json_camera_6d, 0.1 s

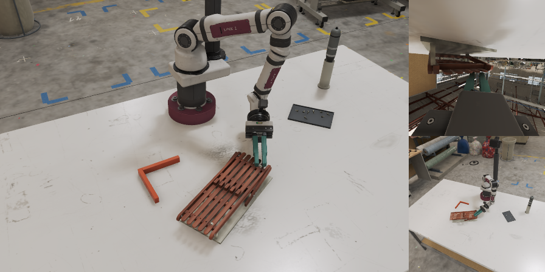R 160 73 1121, -5 79 -62, 100 1 -6, 10. Camera 827, 0 -78 -63
{"arm": {"position": [0.160, 0.073, 1.121], "rotation": [0.043, 0.618, 0.785, 0.998, 0.012, -0.063], "gripper": 0.010}}

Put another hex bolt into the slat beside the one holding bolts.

{"arm": {"position": [0.166, 0.057, 1.122], "rotation": [0.026, 0.582, 0.813, 0.999, 0.013, -0.041], "gripper": 0.014}}
